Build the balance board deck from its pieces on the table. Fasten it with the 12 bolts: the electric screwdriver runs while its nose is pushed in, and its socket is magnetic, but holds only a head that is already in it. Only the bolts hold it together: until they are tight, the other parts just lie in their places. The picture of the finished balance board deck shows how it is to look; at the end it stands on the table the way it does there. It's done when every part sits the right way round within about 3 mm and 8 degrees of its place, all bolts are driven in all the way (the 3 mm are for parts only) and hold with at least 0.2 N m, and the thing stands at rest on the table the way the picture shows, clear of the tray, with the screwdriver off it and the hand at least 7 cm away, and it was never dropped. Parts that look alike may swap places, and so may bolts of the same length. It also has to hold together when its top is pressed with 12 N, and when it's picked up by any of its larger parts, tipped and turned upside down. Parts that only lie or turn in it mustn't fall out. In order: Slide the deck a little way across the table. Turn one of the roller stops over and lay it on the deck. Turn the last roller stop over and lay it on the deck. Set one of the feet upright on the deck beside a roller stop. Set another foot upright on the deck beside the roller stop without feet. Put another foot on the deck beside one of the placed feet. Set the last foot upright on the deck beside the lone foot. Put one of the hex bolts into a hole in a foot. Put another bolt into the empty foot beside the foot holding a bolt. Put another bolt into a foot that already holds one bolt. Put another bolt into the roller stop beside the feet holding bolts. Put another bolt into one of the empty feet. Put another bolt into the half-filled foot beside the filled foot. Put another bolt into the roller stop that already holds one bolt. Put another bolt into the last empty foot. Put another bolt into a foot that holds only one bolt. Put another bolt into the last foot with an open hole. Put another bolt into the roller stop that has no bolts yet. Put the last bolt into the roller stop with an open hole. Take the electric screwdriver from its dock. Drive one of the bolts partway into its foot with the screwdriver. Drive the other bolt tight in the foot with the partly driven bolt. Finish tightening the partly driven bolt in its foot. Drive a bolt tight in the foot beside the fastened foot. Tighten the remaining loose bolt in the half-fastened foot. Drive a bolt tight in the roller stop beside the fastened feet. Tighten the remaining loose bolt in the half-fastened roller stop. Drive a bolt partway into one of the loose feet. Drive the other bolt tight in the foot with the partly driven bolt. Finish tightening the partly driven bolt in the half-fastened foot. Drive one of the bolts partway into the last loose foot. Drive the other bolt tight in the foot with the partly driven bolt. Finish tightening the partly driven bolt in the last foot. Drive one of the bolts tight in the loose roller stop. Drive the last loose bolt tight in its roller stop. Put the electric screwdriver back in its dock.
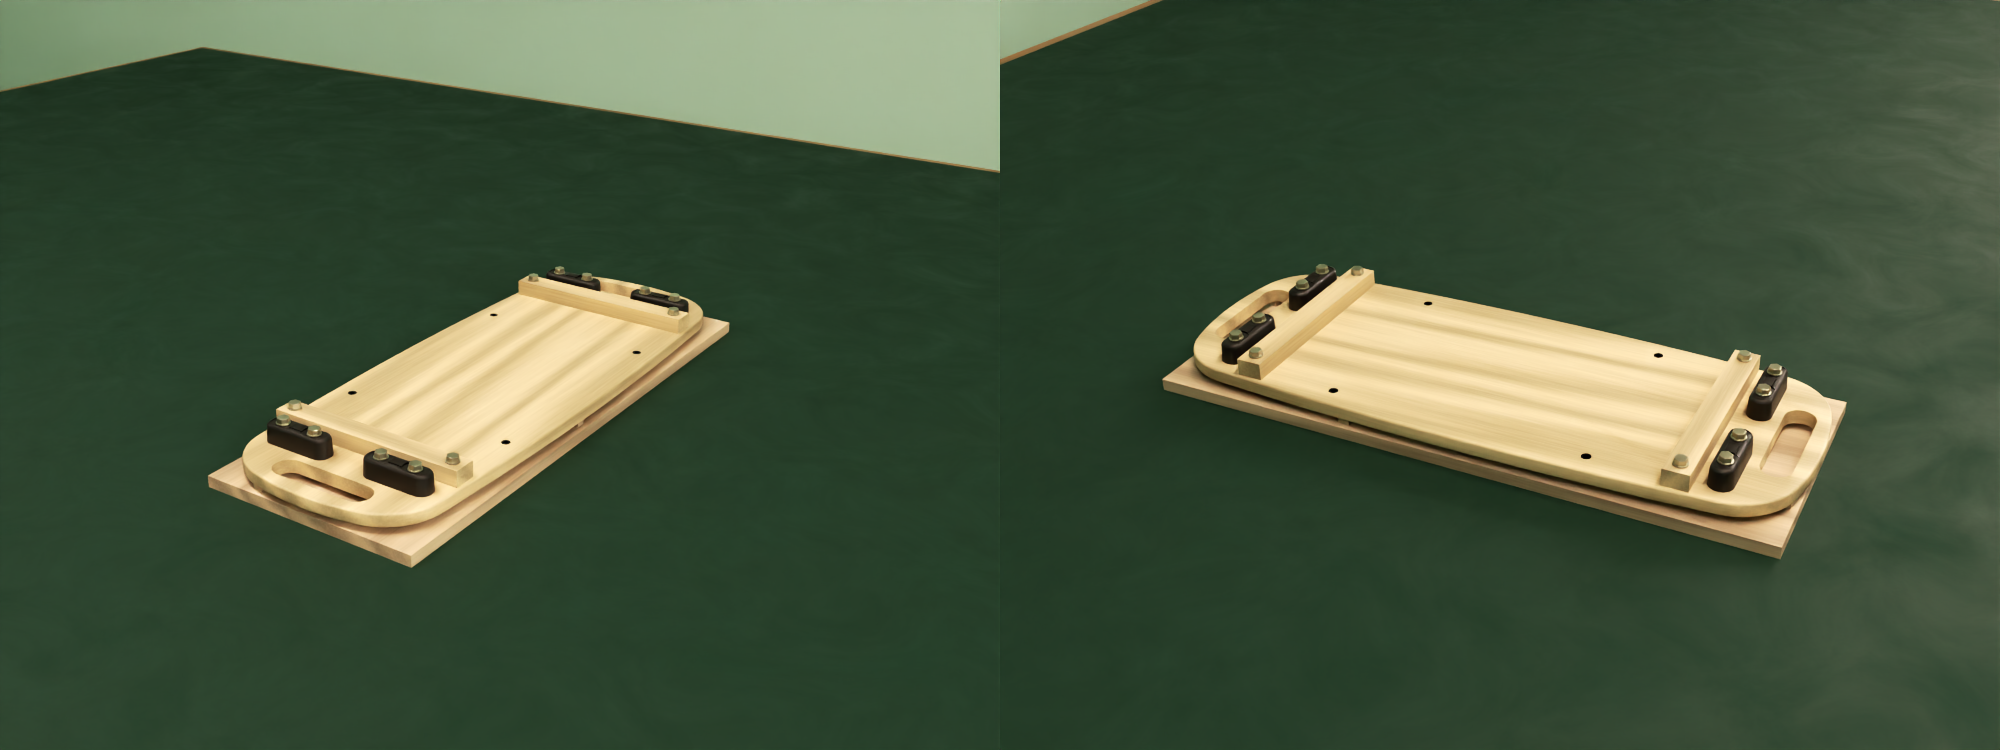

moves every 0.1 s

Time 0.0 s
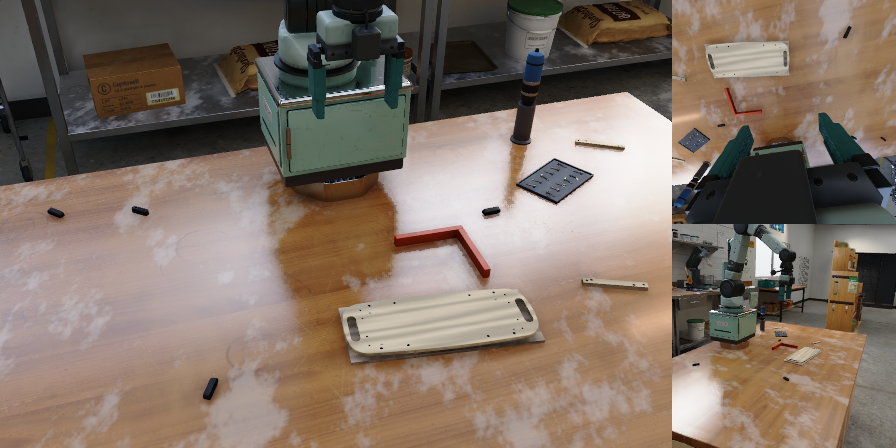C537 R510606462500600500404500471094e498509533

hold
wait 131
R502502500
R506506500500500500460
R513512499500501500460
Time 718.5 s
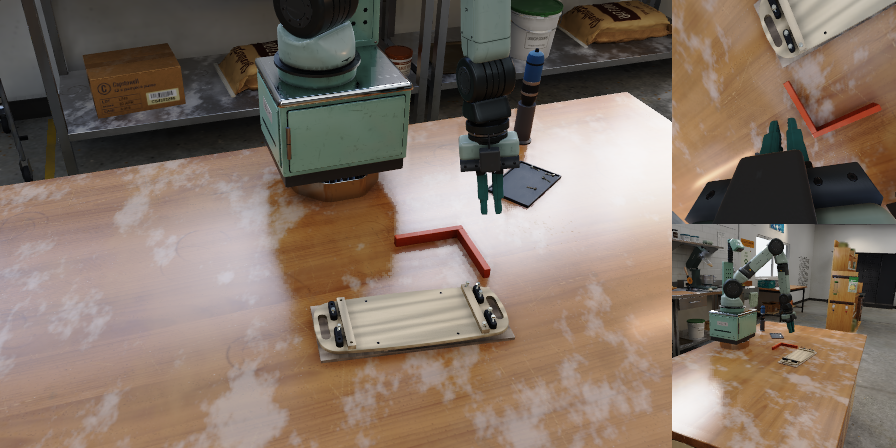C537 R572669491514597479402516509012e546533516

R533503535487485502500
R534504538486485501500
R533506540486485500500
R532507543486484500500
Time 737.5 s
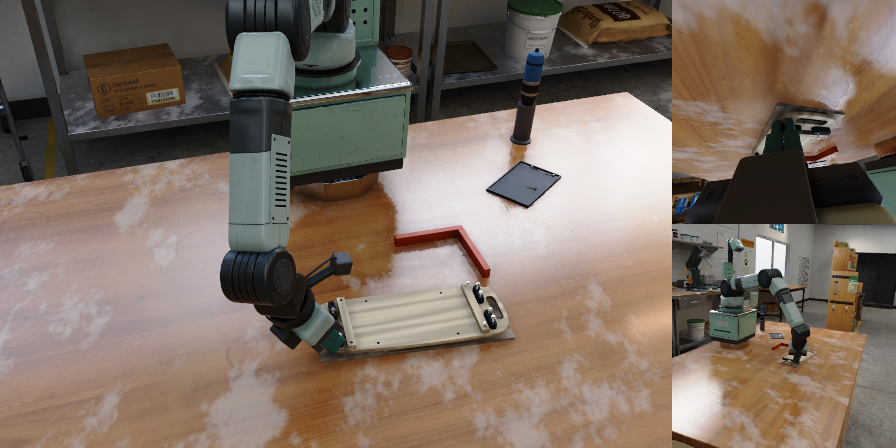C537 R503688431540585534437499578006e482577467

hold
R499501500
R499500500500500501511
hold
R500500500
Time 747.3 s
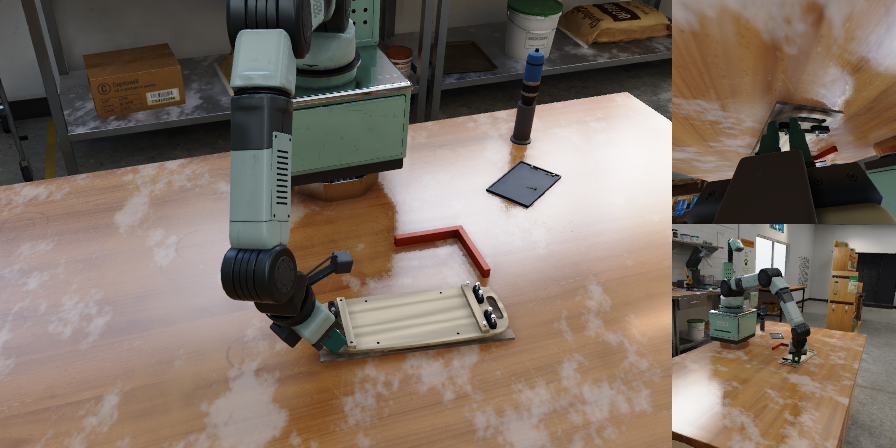C537 R502686431539586533437499577017e482576467

R510487507497497501494
R519484512495495501500
R527482519493492502500
R532484525492490502500
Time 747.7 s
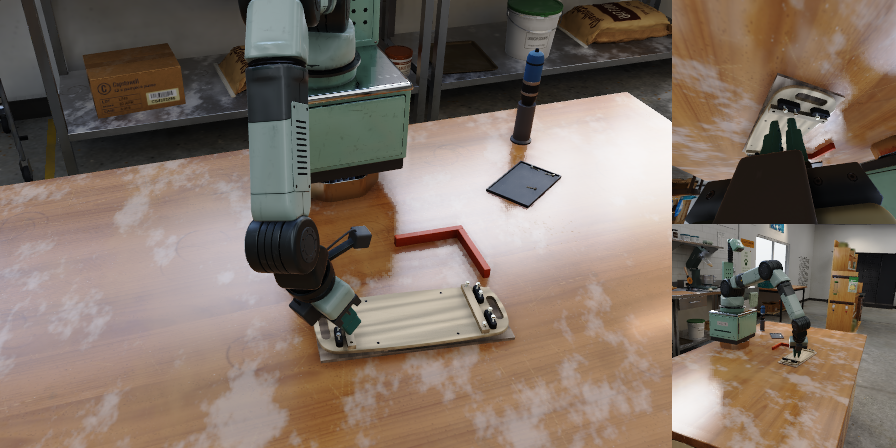C537 R509680436536588530431503573011e486565470

R537486529490488502500
R538487530489487502500
R541487531489487502500
R542490531489487502503
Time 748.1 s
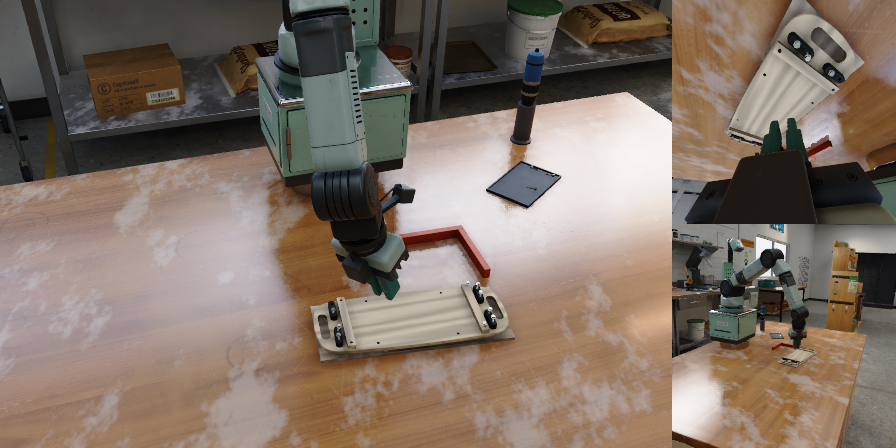C537 R523675446529593523421510560011e496551477

R540492531489487502500
R540491534488487502496
R540491536488487502500
R540494536488487501500
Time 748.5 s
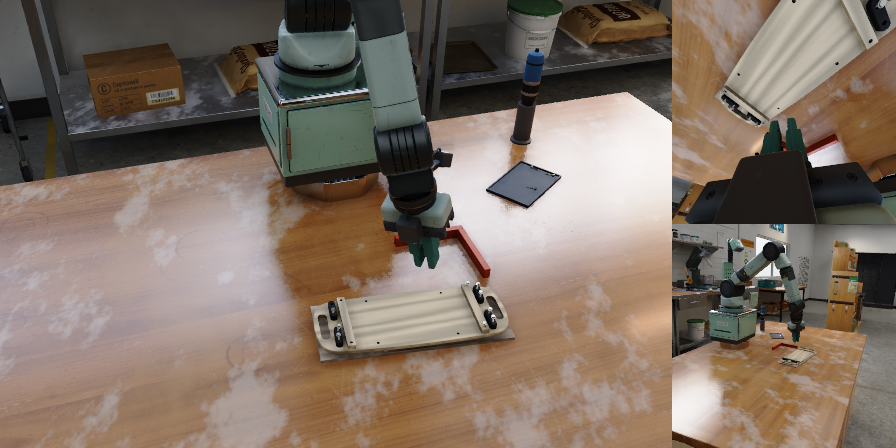C537 R542671461522597511410516540010e508541485

R540497535488487501500
R540497536487487501500
R539497537487487501500
R538497539488487500500
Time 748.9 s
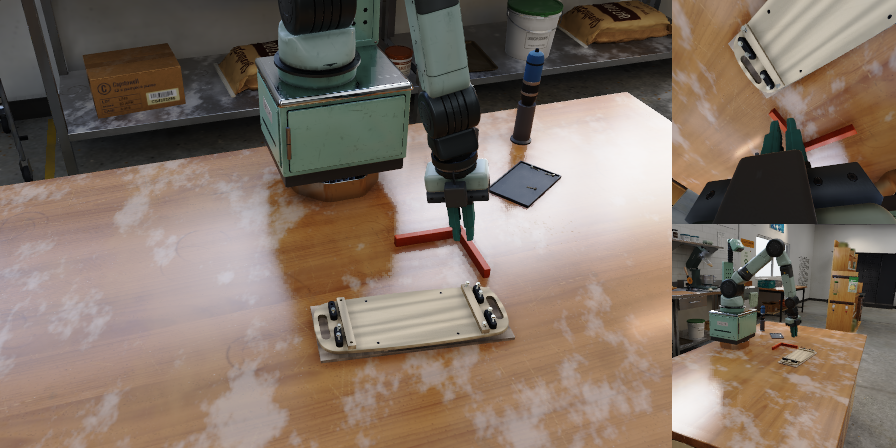C537 R559670476520598497404520519010e524536495

R534497538488487500500
R532499539487487500500
R532500541487487499500
R530501542487488498500
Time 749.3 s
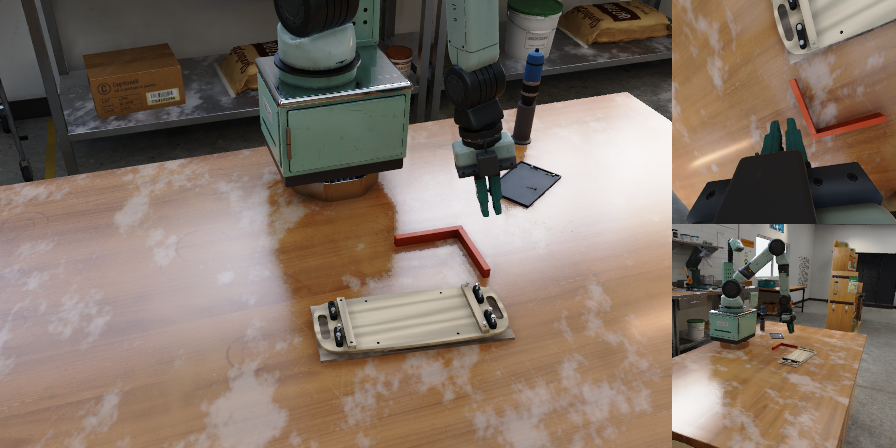C537 R572669492522596483403522497010e541534509

R530502545487487498500
R529503545487487499500
R529505545487487498500
R527508544487488497500
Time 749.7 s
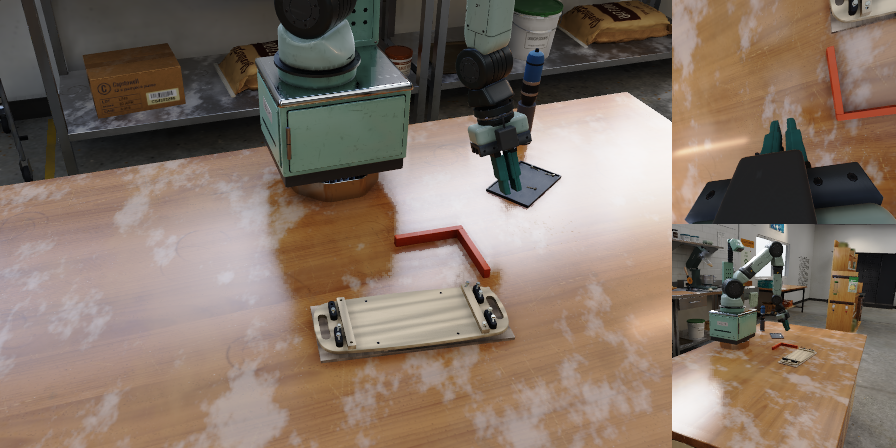C537 R585670510529591470406522475010e557536528

R526510545487488497500
R525508546488487497500
R524507546488487496500
R523508547488487496500
